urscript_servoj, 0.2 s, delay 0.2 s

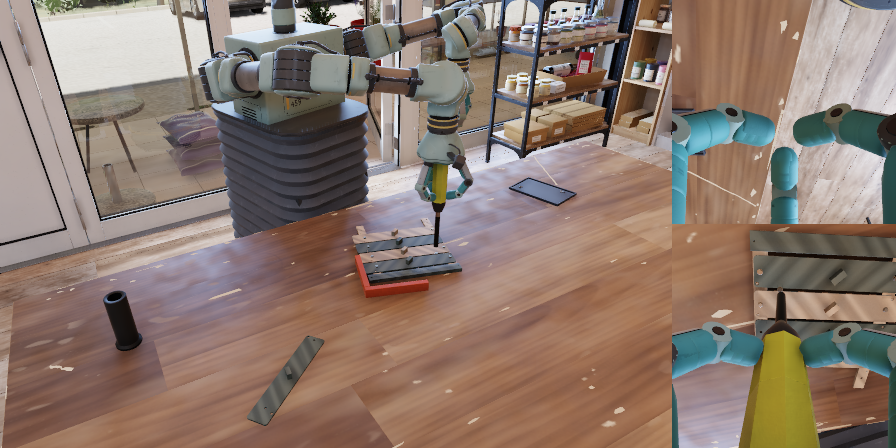R joints 104 9 -109 66 -101 97 -7, 591 -46 152, 0 -2 -100, -86 -51 1, 25, tips 0 -22 132, 18 9 132, -15 11 131. L joints 113 64 -106 130 -113 106 -122, 369 296 173, 0 -1 -100, -88 -47 0, 15, tips 0 15 132, 13 -8 133, -14 -8 133. Torso joints 285. Base. Camera 1198 -836 654, -67 56 -49, 66 75 -5
servoj([1.8091, 0.1615, -1.8999, 1.1554, -1.7663, 1.7008, -0.1212]) # right
rq_move(211) # right
set_thumb([0.000, -0.022, 0.132]) # right
set_index([0.018, 0.009, 0.132]) # right
set_middle([-0.015, 0.011, 0.131]) # right
servoj([1.9779, 1.1166, -1.8441, 2.2602, -1.9639, 1.8484, -2.1239]) # left
rq_move(228) # left
set_thumb([0.000, 0.015, 0.132]) # left
set_index([0.013, -0.008, 0.133]) # left
set_middle([-0.014, -0.008, 0.133]) # left
set_torso([0.285])
set_base([0.000, 0.000, 0.0000])

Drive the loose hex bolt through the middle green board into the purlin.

servoj([1.7979, 0.1656, -1.8982, 1.1587, -1.7710, 1.6837, -0.1211]) # right
rq_move(237) # right
set_thumb([0.000, -0.013, 0.127]) # right
set_index([0.008, 0.001, 0.124]) # right
set_middle([-0.005, 0.005, 0.123]) # right
